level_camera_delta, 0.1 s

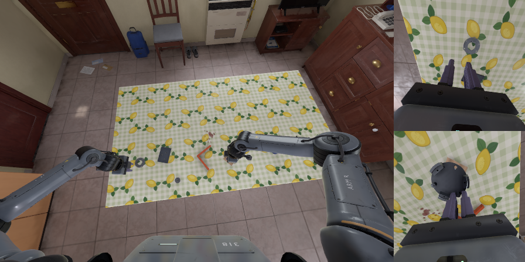R 207 860 151, 1 100 0, -10 0 -99, 12. L -400 806 82, 1 100 -1, 0 1 100, 26. Base. Head 0 69. Camera 978, 0 93 36, 100 0 0

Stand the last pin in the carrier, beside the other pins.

R500495500 B500500500 E499500
